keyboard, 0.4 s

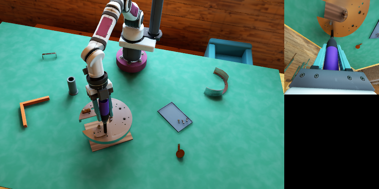R -77 798 545, 14 96 -24, 87 0 49, 34. Camera 1042, 6 77 63, 100 -7 0

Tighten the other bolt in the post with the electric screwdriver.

> f4 x34
